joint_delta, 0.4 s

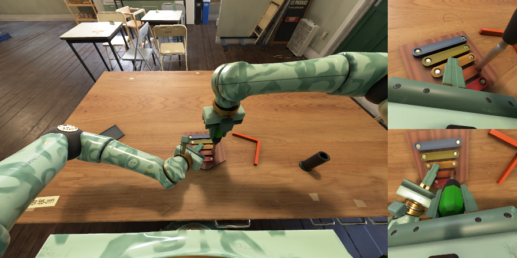R joints 105 30 -99 115 120 -99 105, 423 -89 170, 2 0 -100, 18 -98 0, 34. L joints 73 22 -115 114 6 -75 -62, 447 -35 39, 71 -50 -50, -57 -82 0, 0. Torso joints 278. Base. Camera 164 -1 544, 60 -1 -80, -1 -100 0

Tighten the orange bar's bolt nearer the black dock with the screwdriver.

R493502499499492504497466 L501499499497504503499500
